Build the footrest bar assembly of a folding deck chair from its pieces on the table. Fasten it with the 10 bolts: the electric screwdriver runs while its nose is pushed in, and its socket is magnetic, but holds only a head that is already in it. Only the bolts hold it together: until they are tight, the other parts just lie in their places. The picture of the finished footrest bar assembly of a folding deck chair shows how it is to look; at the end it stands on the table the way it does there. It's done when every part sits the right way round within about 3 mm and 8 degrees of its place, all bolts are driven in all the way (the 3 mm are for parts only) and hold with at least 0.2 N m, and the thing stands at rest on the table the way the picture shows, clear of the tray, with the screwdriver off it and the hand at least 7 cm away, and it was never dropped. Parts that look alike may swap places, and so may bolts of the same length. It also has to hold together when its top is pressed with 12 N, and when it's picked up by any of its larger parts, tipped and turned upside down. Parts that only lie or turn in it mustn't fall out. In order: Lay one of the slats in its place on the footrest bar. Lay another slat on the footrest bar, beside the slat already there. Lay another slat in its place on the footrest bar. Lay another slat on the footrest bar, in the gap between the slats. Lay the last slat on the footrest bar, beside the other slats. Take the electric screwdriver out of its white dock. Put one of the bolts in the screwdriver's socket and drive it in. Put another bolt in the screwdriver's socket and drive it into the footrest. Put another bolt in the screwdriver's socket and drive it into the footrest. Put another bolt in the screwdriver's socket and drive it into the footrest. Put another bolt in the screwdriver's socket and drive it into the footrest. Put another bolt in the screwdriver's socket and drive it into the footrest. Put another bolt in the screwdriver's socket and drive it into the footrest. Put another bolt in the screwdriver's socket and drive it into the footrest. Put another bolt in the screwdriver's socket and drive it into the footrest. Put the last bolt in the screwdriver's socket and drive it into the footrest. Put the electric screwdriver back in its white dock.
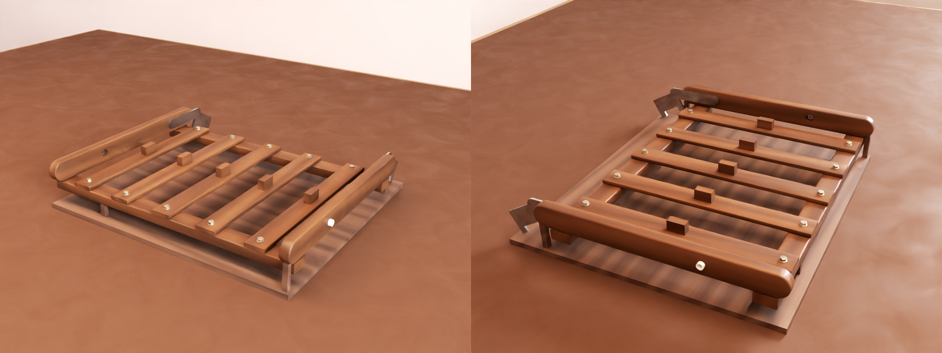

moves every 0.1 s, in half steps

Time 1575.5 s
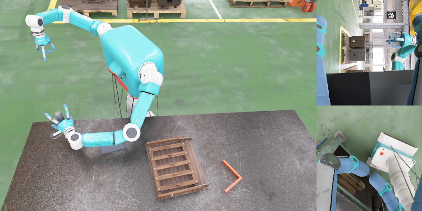C549 R327711539499600499597501524006t500490611i596500609m500509611r404500609e346678606 L370741430435500576446430454126t500573623i572500624m500427623r427500623e475740406

L544492445
L548486442i501500499
L545474446
L542458451
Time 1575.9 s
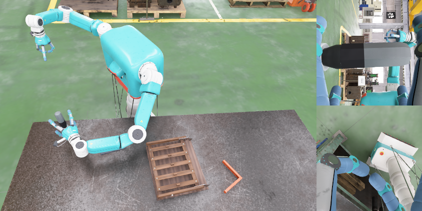C549 R327711539499600499597501524006t500490611i596500609m500509611r404500609e346678606 L380739418435500576446430454126t500573623i572500623m500427623r427500623e483737402

L538442456
L537428459
L537422459
L535418459
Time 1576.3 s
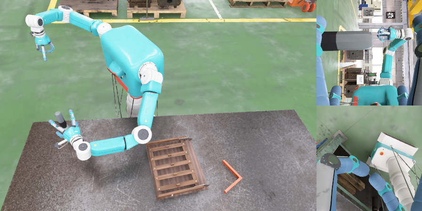C549 R327711539499600499597501524006t500490611i596500609m500509611r404500609e346678606 L388725409435500576446430454126t500573623i573500623m500427623r427500623e489730396

L533418460
L532418463
L531420464
L529426468
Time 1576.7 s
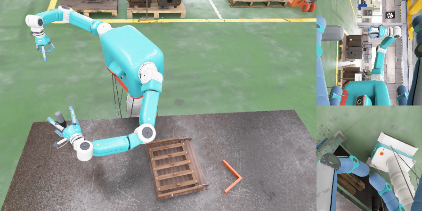C549 R327711539499600499597501524006t500490611i596500609m500509611r404500609e346678606 L395708400435500576446430454126t500573623i573500623m500427623r427500623e493721392

L525436473
L519448479
L512466486
L508478494
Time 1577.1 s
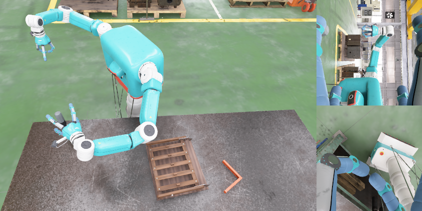C549 R327711539499600499597501524006t500490611i596500609m500509611r404500609e346678606 L399697395435500576446430454126t500573623i573500623m500427623r427500623e494715390

hold
hold
hold
hold
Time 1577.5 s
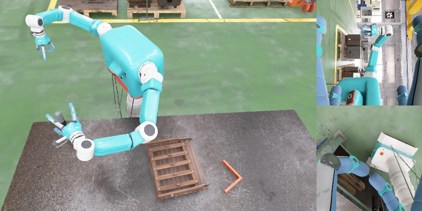C549 R327711539499600499597501524006t500490611i596500609m500509611r404500609e346678606 L399696395435500576446430454126t500573623i573500623m500427623r427500623e495715390

hold
hold
hold
hold
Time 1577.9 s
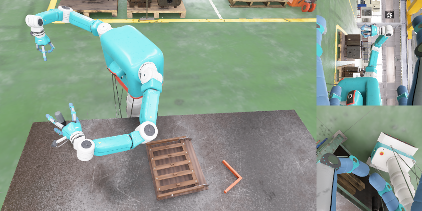C549 R327711539499600499597501524006t500490611i596500609m500509611r404500609e346678606 L399696395435500576446430454126t500573623i573500623m500427623r427500623e495715390

hold
hold
hold
hold
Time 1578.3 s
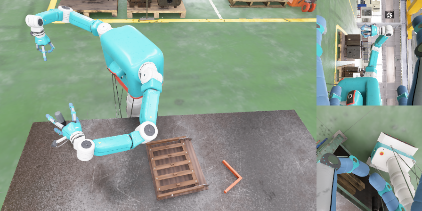C549 R327711539499600499597501524006t500490611i596500609m500509611r404500609e346678606 L399696395435500576446430454126t500573623i573500623m500427623r427500623e495715390

done
